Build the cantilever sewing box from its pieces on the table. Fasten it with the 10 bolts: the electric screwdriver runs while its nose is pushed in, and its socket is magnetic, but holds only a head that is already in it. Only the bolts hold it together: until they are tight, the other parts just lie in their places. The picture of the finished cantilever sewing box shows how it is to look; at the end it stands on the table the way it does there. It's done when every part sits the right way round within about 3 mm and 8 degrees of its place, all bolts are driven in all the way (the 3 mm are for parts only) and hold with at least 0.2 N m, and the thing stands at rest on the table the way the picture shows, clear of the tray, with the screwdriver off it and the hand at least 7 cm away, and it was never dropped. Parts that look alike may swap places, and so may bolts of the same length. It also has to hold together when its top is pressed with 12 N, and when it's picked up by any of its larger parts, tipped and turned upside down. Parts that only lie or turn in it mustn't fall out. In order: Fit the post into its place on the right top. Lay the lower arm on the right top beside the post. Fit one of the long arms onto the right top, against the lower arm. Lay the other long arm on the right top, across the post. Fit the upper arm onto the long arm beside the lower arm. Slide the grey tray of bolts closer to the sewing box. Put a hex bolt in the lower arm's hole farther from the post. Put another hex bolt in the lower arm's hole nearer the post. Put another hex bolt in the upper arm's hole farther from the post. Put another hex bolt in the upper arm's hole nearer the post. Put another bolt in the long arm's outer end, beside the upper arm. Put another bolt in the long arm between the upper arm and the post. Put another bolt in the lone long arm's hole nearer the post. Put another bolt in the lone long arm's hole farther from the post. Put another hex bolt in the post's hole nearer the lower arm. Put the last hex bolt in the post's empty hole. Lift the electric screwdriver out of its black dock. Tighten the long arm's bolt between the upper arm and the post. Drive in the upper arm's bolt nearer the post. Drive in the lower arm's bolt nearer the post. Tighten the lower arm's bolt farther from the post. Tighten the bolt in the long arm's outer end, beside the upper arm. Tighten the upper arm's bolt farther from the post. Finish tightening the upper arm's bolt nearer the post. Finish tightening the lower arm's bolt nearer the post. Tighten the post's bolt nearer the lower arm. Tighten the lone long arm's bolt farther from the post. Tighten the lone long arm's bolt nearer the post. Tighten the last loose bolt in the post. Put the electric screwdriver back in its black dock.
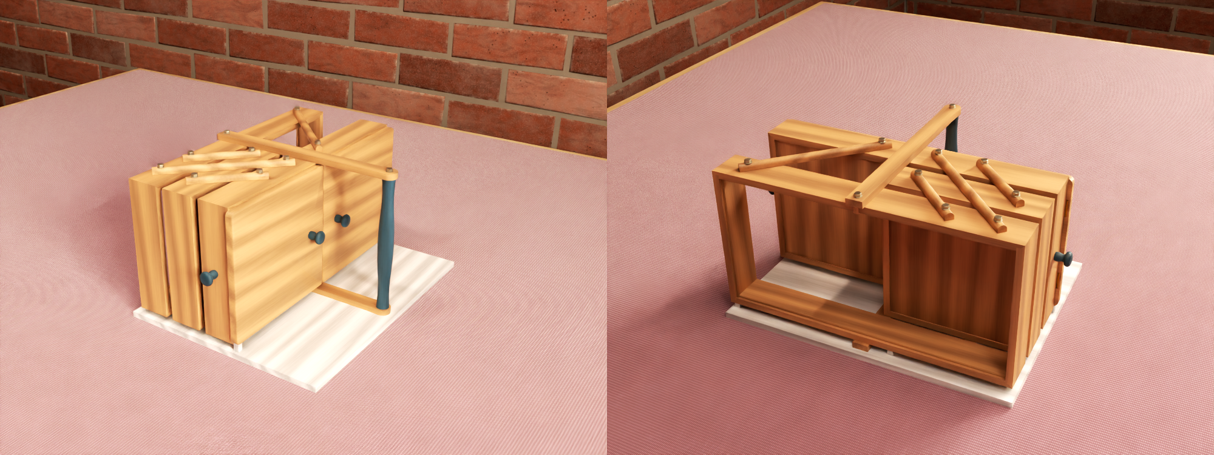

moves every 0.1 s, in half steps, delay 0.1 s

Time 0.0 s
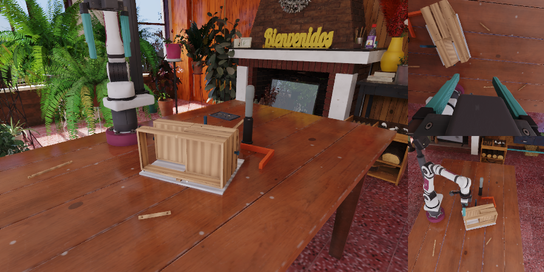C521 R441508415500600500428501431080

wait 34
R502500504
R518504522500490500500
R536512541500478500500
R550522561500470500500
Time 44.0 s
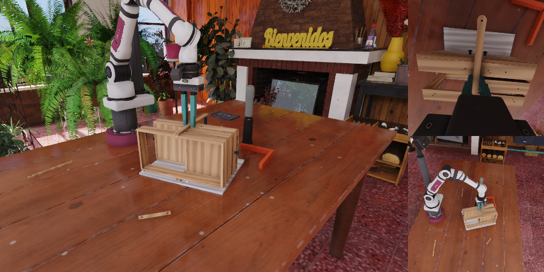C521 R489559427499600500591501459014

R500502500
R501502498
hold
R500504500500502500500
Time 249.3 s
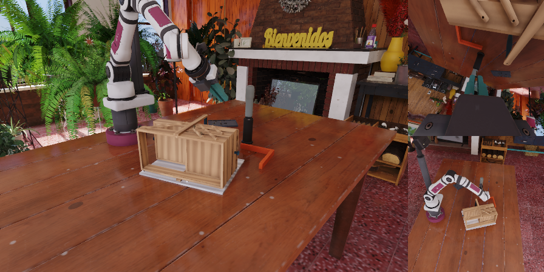C521 R516543447551564557417522551006

R459490406531526494500
R458494405531526494500
R456500404529524493500
R456508404529524493500
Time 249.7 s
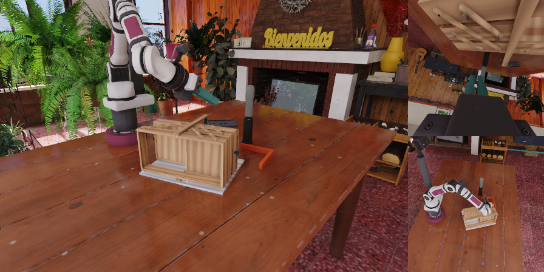C521 R508541427564550559428512568006

R462522405526522494500
R474536407522520494500
R488542424514514496500
R502542448508510498500
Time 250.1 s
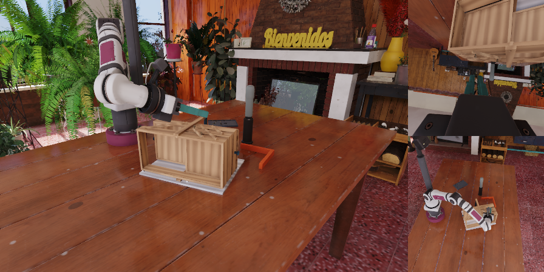C521 R501546408573537557438501578006

R507530472
R505516487
hold
hold
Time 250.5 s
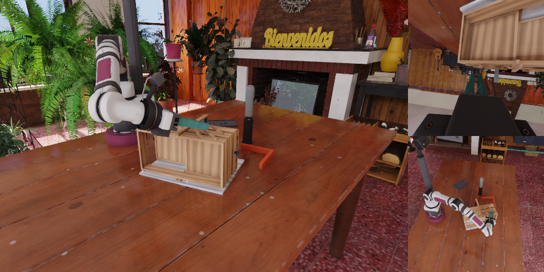C521 R502551403575535556440500580006

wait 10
R506500506
R526500519
R545498530
R549500535
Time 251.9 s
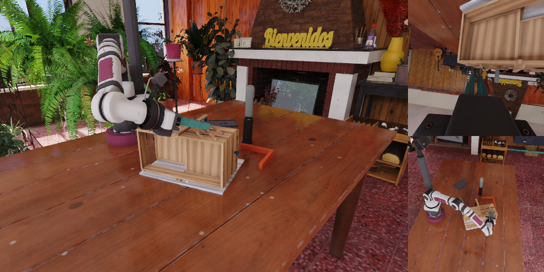C521 R504551404575535556441500580006

R541502530
R529508521498500499500
R518510513
R509510505
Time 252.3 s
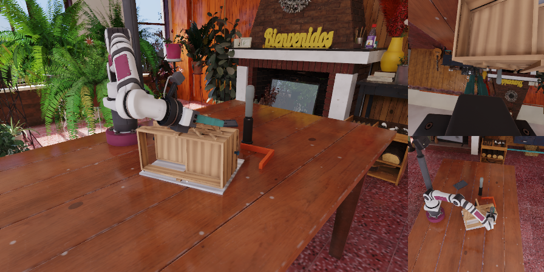C521 R512552411575535556440501580006

R502512501
R500510500
R500508500
hold
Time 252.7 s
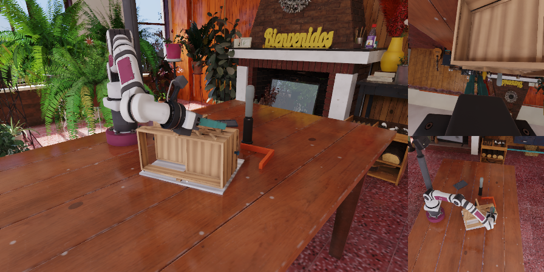C521 R514554411576535556440501580006

hold
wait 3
R497504501
R497508501
R498508499
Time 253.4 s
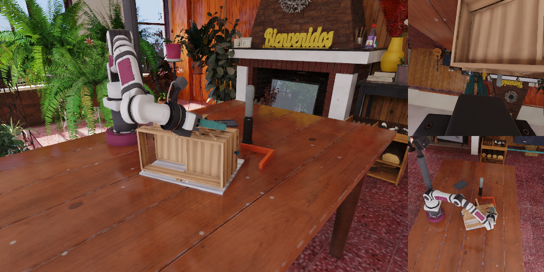C521 R513555411575535555440501580006

R500506500
R500504500
R500504500
hold
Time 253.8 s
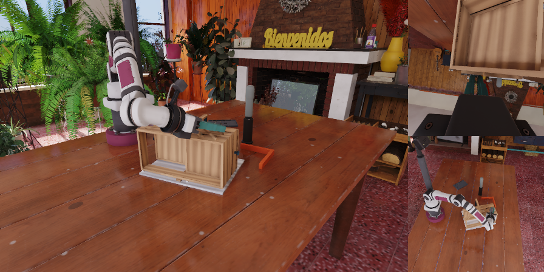C521 R513556411576535555441501580006

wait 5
R500502500
R500500500500500500500
hold
R500500500500500500514
R500500500500500500508
hold
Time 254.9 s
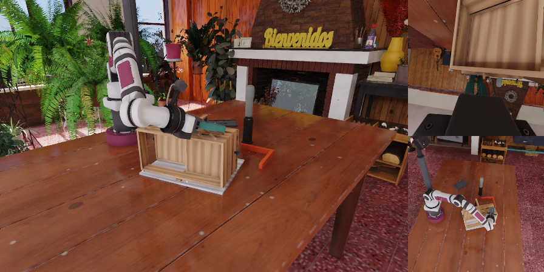C521 R513556411576534556440501580006

hold
R498498499
R494490494
R485480489
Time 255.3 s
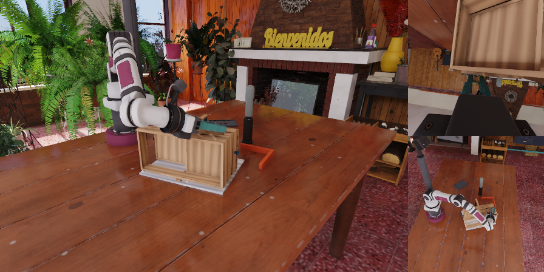C521 R513555411576534556440501580014

R472478480
R459480470
R454484467
R459488470
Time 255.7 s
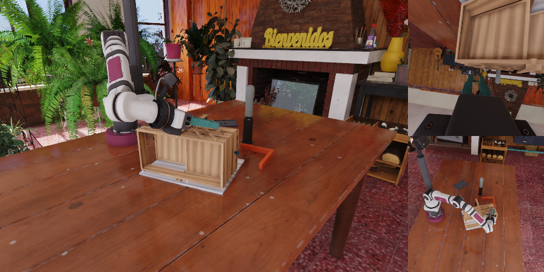C521 R506551406576534555441501580014

R476494482
hold
hold
hold
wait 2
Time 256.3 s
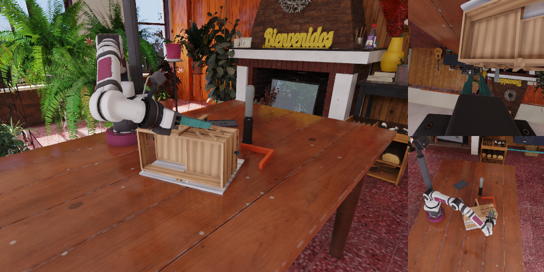C521 R502550403576534556440501580014

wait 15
R502494501498498499500
R509472512494494499500
R518454524488488498500
R530452540480478498500
R540458555473470494497
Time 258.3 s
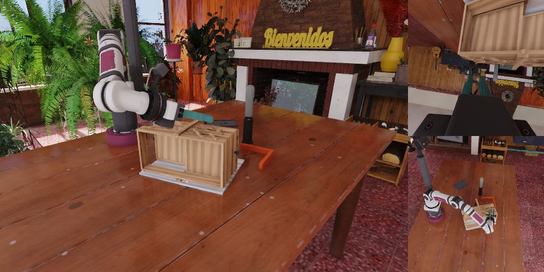C521 R505544407573537558436507576014

R549464572466460490507
R552470582461452487500
R549476588458448485500
R547480591459444483500
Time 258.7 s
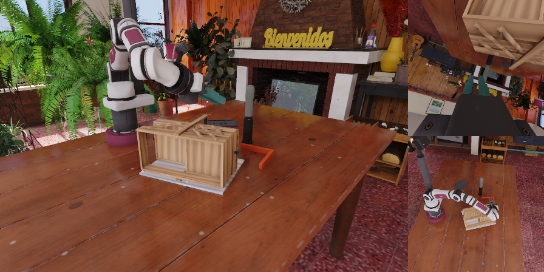C521 R514537420559547565420525554011

R541484590462442481500
R536488590465442480500
R531490587466442478500
R525492586466440478500
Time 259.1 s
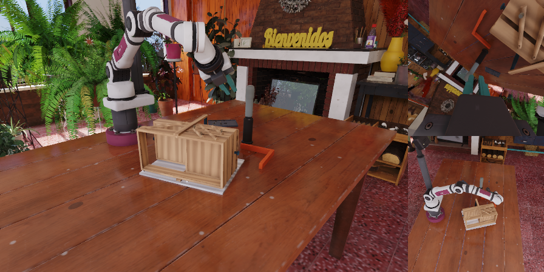C521 R522534439538560570412546509011

R522492584469438478500
R520494583472438477500
R516494581474438476500
R513496579476438477500
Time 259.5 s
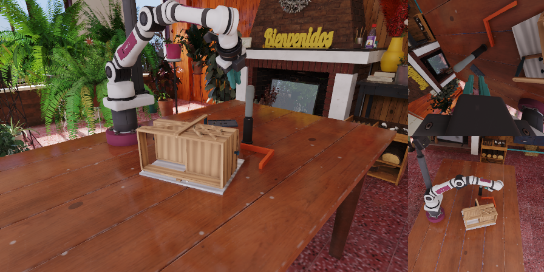C521 R527532456519572567427556460011

R511496578479436476500
R510498575481436477500
R510500572482436476500
R508500571483436477500
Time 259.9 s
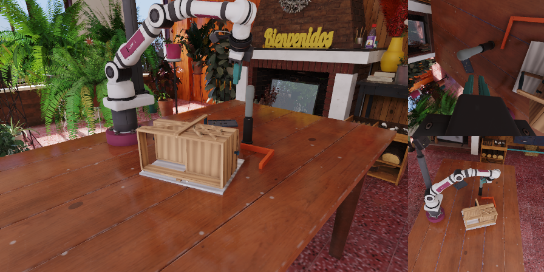C521 R530532473502581559464556425011

R505502572485434478500
R504504569485434478500
R501504567488434477500
R499506566490434478500
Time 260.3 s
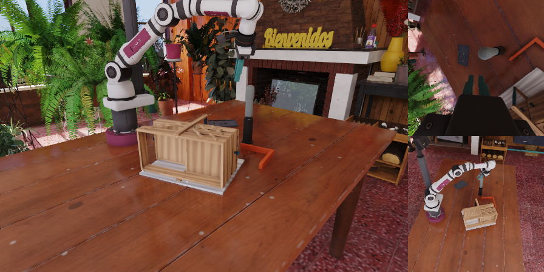C521 R531532489490589545519546413011

R501508567491434479500
R502508565490432481500
R500510564490432481500
R497512565493432480500
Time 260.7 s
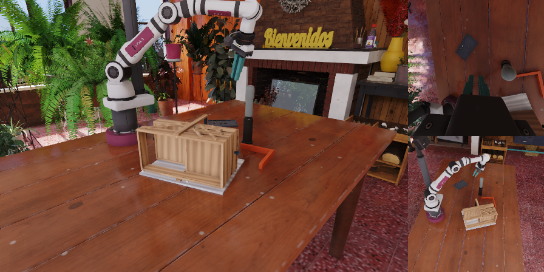C521 R531534501485593534559536428011

R495514566495432481500
R495518566494432483500
R495522566494432483500
R493526565494432483500
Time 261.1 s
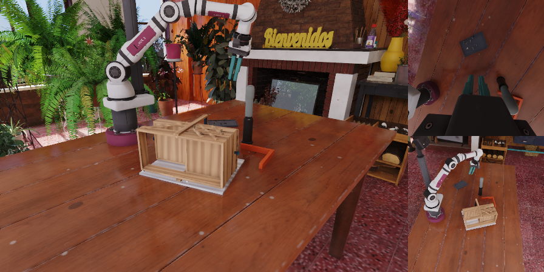C521 R530537515484597520591523465011

R492530567495432484500
R491536568497430485500
R489546567497430485500
R488556567497432485500
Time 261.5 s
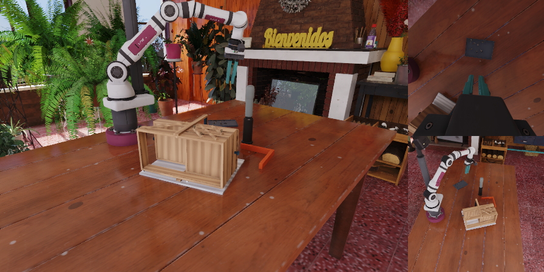C521 R528544529488599509598511514011

R486568566496434486500
R486580561495440488500
R486590552497448489500
R488596541500458491500
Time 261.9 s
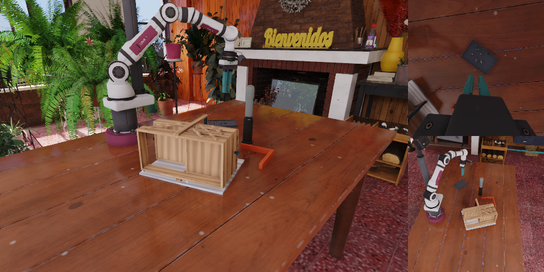C521 R525558542495600501582504558011

R491602532501470494500
R493604524500480496500
R497594514500490496500
R500576504501496498500
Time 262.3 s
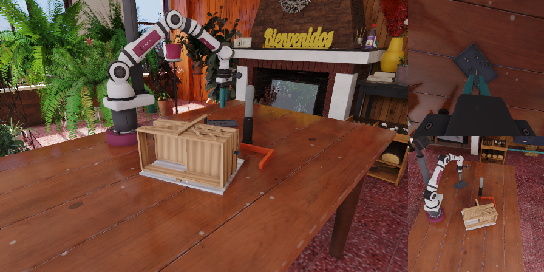C521 R523579550499600500565501576011

R500544500
hold
hold
hold
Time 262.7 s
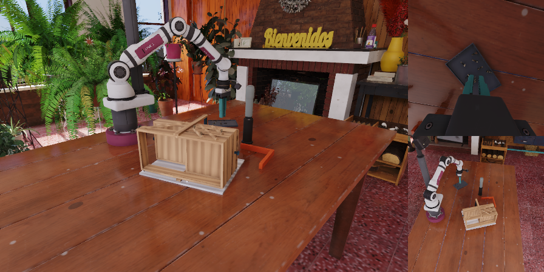C521 R523589550499600500563501577011

hold
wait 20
R503502499
R511510493504500505500
R520520481510498510500
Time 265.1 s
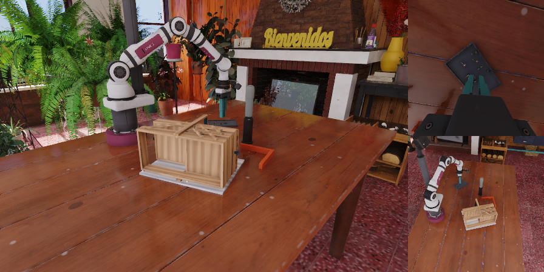C521 R524589550499600500564500577011

R524524479513498517500
R520522481515498518500
R513520489513498514500
R507520495507498508500
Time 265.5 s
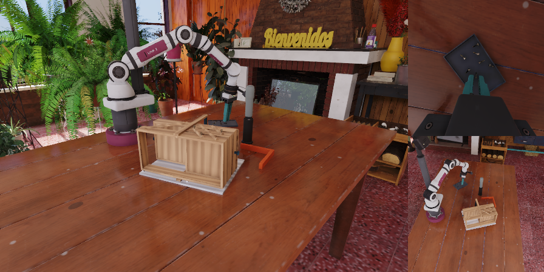C521 R528594546487599510562500578011

R504516498
R501512498
R500508500
R500504500
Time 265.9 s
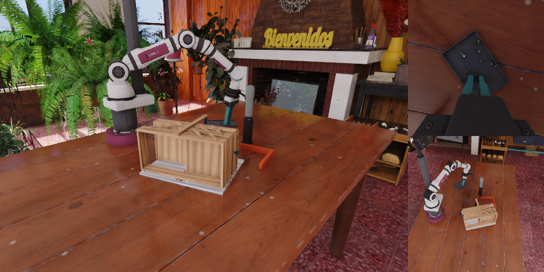C521 R528597546485598511562501579011

hold
R500504500500500500489
hold
hold
hold
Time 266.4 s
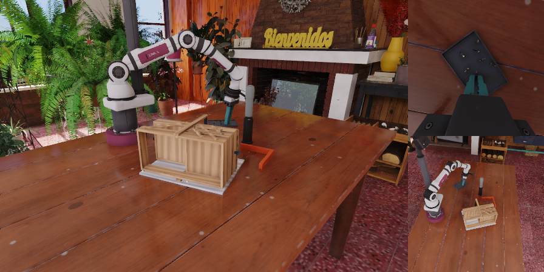C521 R528597546485598511562500579006

hold
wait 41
R499494497
R498476495498502499500
R496458482493504496500
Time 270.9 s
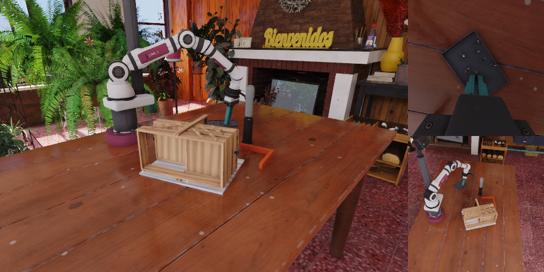C521 R528596546485598511562500579006

R493452459485508494500
R491454435476514493500
R488456415469520489500
R487456405463522488500
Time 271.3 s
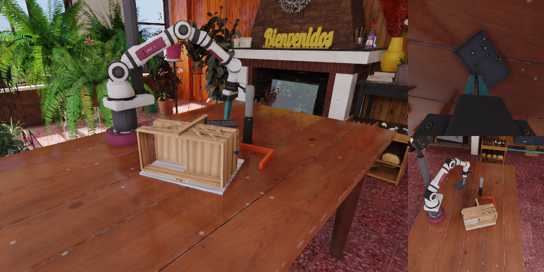C521 R527586536491600501568505573006

R486456400461522487500
R485456397461524487500
R484458394460524486500
R482458393459524488500
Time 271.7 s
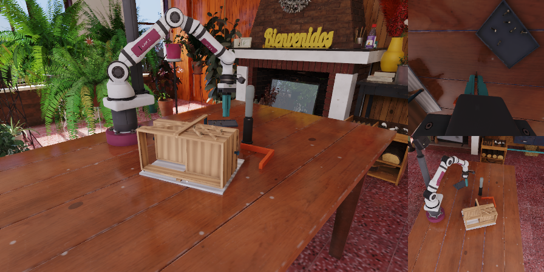C521 R524578518498598480579513560006

R482458393459524488500
R482458393460524486500
R482458393460524486500
R481456395458526485500
